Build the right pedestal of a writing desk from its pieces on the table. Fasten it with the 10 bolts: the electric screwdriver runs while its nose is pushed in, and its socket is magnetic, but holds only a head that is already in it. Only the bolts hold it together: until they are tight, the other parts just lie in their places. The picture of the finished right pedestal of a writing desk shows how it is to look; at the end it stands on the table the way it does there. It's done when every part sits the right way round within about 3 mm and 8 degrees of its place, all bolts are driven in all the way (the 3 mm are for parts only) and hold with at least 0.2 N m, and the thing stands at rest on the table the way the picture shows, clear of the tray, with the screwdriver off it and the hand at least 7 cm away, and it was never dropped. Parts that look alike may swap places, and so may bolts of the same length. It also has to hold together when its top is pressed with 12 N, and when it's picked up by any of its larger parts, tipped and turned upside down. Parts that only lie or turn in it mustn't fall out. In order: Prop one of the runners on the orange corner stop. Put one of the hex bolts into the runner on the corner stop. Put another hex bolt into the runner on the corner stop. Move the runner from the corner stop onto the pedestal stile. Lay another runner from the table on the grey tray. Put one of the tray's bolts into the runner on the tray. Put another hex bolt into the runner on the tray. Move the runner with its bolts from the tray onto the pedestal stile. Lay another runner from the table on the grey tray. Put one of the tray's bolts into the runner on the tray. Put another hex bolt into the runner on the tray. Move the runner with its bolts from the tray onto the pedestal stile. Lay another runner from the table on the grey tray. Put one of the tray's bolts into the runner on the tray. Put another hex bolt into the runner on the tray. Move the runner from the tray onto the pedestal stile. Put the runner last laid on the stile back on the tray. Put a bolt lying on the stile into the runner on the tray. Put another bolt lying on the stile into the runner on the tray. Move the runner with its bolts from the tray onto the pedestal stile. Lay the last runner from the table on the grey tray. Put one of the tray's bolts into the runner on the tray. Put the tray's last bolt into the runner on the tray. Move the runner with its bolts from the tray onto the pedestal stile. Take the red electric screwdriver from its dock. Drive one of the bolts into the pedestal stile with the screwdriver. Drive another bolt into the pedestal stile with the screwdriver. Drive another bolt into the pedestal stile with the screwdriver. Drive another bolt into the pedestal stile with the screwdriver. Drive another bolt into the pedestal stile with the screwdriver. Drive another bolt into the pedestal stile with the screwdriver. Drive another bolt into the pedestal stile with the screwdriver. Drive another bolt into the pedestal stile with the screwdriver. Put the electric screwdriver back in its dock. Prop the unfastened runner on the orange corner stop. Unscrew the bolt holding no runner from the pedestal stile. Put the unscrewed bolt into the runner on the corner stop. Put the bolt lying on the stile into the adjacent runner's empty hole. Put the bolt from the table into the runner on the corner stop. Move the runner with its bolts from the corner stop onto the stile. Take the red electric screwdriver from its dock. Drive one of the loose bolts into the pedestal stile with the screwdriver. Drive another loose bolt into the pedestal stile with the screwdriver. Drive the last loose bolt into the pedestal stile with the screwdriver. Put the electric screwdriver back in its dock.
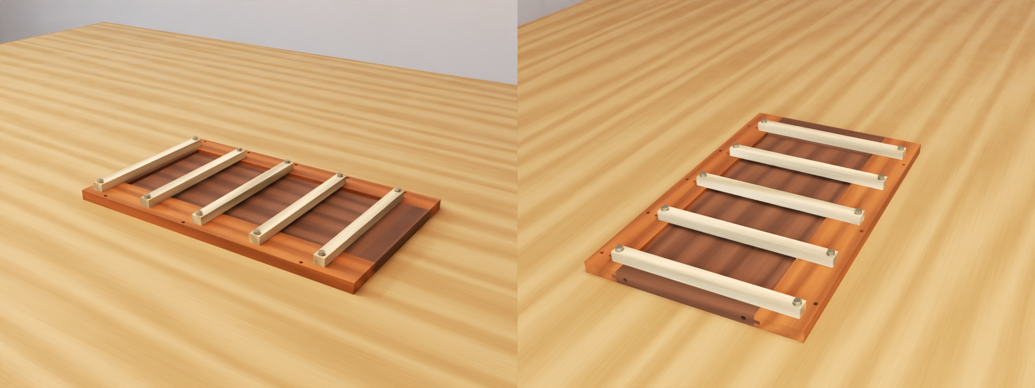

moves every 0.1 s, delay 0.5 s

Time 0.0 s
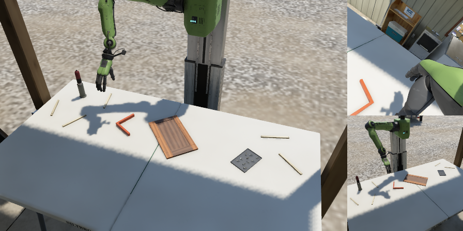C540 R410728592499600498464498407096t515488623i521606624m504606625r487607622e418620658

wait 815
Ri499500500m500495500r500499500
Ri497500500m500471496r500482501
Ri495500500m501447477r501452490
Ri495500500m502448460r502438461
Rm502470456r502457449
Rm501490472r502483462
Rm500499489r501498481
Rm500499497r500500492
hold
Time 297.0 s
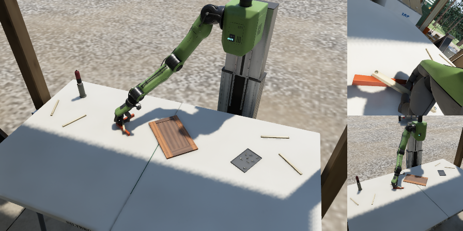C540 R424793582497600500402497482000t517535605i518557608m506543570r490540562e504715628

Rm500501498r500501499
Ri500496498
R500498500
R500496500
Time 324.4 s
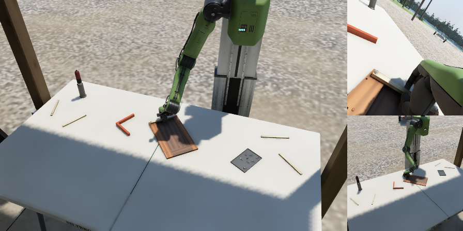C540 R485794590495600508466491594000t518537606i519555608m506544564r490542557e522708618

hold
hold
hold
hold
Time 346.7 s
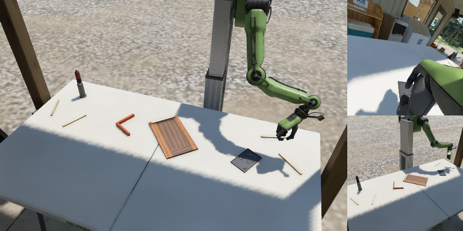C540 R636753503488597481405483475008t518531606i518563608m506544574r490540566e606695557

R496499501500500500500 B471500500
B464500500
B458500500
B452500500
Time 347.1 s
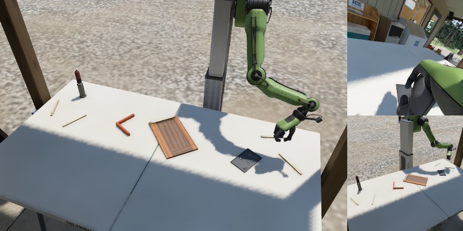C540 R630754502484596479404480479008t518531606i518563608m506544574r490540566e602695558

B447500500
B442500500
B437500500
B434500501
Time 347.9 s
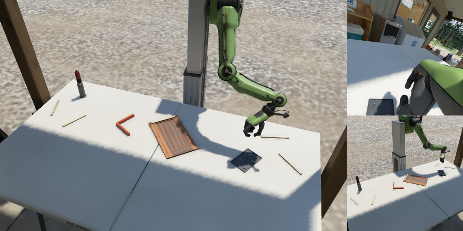C540 R591754513484596479404479479008t518531606i518563608m506544574r490540566e564695569

B429500501
B431500500
B433500500
R500500500 B437500500
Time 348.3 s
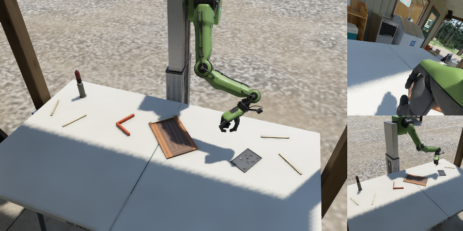C540 R561754522484596479404479479008t518531606i518563608m506544574r490540566e534695577

B440500501
B445500501
B451500500
B456500500
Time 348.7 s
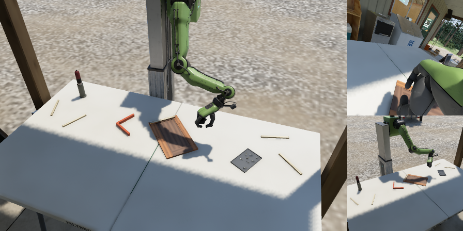C540 R532754530484596479404480479008t518531606i518563608m506544574r490540566e505695586

B462500500
B469500500
B477500500
B484500500
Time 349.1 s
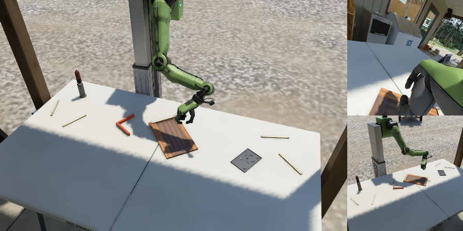C540 R509754537484596479404480479008t518531606i518563608m506544574r490540566e482695593

B492500500
B498500498
R499501499500501501500 B500500492
R494501497499502501500 B500500483
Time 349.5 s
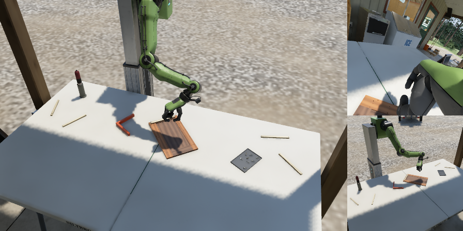C540 R495754541484596479404480479008t518531606i518563608m506544574r490540566e469695597

R487502496498503502500 B500500474
R483503497498503503500 B500500466
R484503497499503503500 B500500458
R485503497499503503500 B500500451
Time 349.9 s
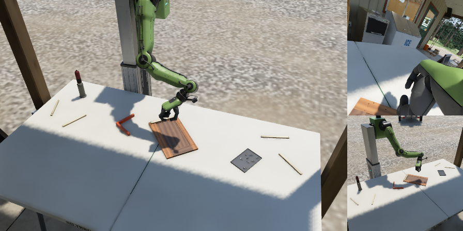C540 R492754541483596479404479480008t518531606i518563608m506544574r490540566e466695597

R486503498499503503500 B500500444
R486503499499503503500 B500500438
R486503500499503502500 B500500432
R487503500499502502500 B500500428
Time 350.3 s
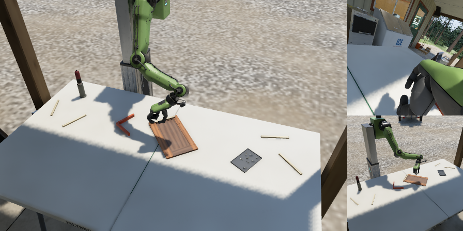C540 R470755538477595480403475494008t518531606i518563608m506544574r490540566e454694597

R490502501499502502500 B500500424
R492502501 B500500421
R493502502500501501500 B500500419
R494501502500501501500 B500500418
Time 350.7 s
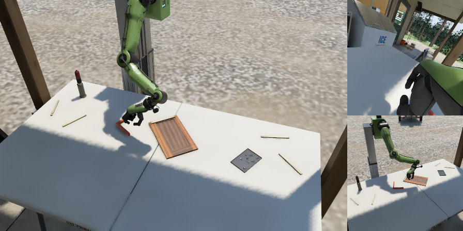C540 R435757540469594485406471517008t518531606i518563608m506544574r490540566e435693600

R496500502500501501500 B500500418
B500500419
R501499500 B500500420
R503499499 B500500423
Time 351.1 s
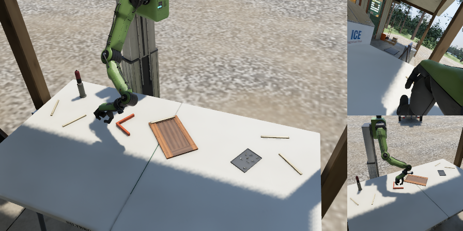C540 R395758552464593494414469540008t518531606i518563608m506544574r490540566e412693610

R504499499500499499500 B500500427
R506498497 B500500431
R507498496499498499500 B500500436
R508497494499498499500 B500500442
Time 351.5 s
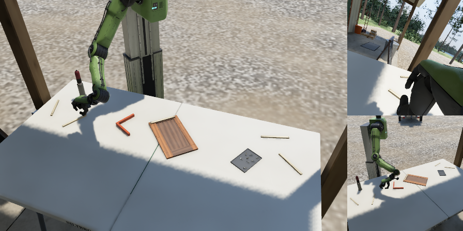C540 R364758571463593502425469559008t518531606i518563608m506544574r490540566e397693621

R508497493499498498500 B500500450
R509497491499497498500 B500500457
R510496490499497498500 B500500464
R510496489498497498500 B500500472
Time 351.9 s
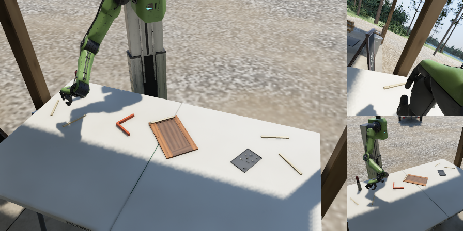C540 R341757594465593509439470573008t518531606i518563608m506544574r490540566e382693637

R510496488498497498500 B500500481
R511496488498497497500 B500500490
R511496487498497497500
R509497489498497498500
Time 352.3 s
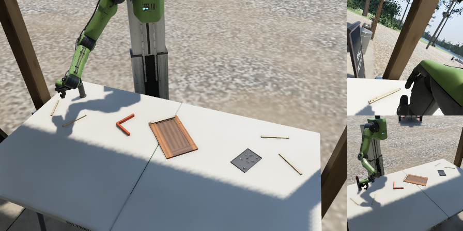C540 R330756611469594511447473580008t518531606i518563608m506544574r490540566e373694653

R506498492499498498500
R503499496
hold
R501500499
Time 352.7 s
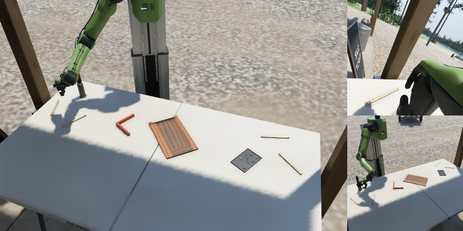C540 R331755610473596508445478580008t518531606i518563608m506544574r490540566e373694655

hold
hold
hold
hold
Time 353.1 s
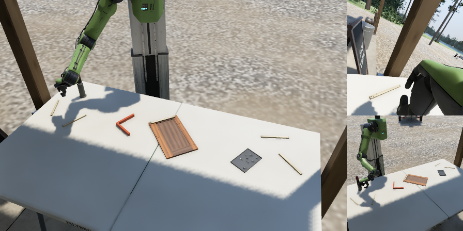C540 R333754608474596507443479580008t518531606i518563608m506544574r490540566e374694655

hold
R500503500
R500509500e500510500
R501518500e499520500
R500524499e500526500
R500525499e500525500
R500523499e500524500
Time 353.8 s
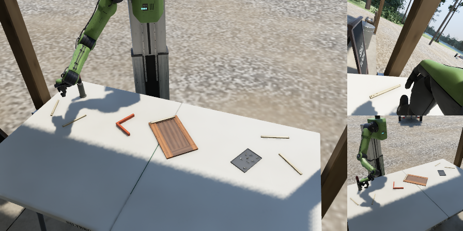C540 R333754608474596507443479580008t518531606i518563608m506544574r490540566e374695654

R501517500e499519500
hold
R500501500
hold
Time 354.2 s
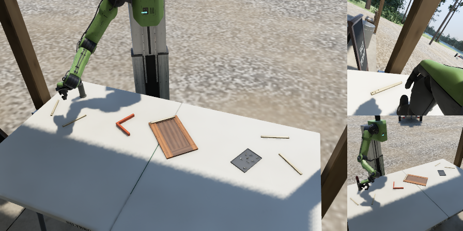C540 R333763608475596507443480580008t518531606i518563608m506544574r490540566e374704654

hold
hold
hold
R500501500
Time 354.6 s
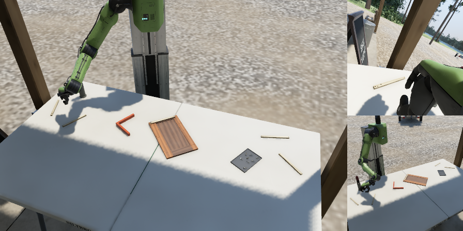C540 R333768608474596507443479580008t518531606i518563608m506544574r490540566e374709654

R500506500e500507500
R501514500e500515500
R501521500e500522500
R500525500e500525500
R500525500e500526500
R500520499e499522500
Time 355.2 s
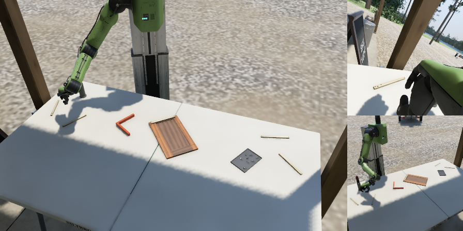C540 R333769608475596507443479580008t518531606i518563608m506544574r490540566e374710654

R500513499
hold
hold
hold
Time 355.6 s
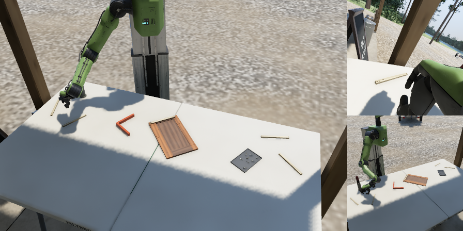C540 R333779608475596507443479580008t518531606i518563608m506544574r490540566e374720654

hold
hold
hold
R501500500
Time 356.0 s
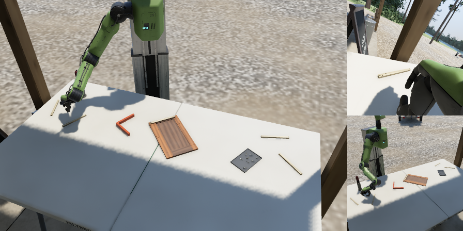C540 R333783608475597507443480580008t518531606i518563608m506544574r490540566e374723654

hold
R505500495500500499500
R510499489501500496500
R517499480501499493500
R522499473501498490500
R524504472501497489500
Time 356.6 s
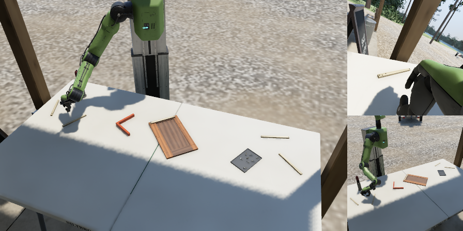C540 R333783608475597507443480580008t518531606i518563608m506544574r490540566e374723654

R523510475500496490500
R516514483498495493500
R507515492497496497500
R502511498498498499500
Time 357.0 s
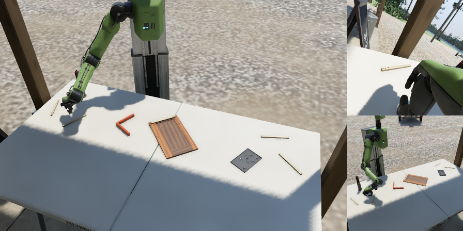C540 R340783600485599507440485579008t518531606i518563608m506544574r490540566e378723647

hold
R500501500
hold
hold
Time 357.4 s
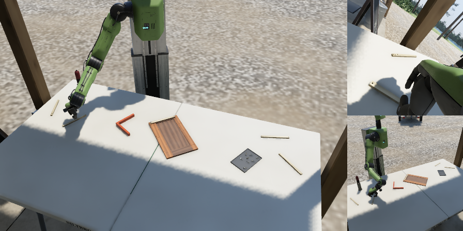C540 R348788592495600505434493575008t518531606i518563608m506544574r490540566e383724641

hold
hold
hold
hold
hold
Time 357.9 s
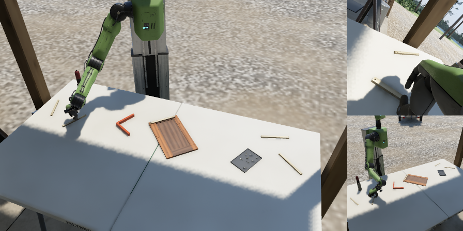C540 R348790592495600504434494575008t518531606i518563608m506544574r490540566e383724641

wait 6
R500505501
R501512503500500499500
R501515503
R500513502
R500509501499500500500
hold
hold
hold
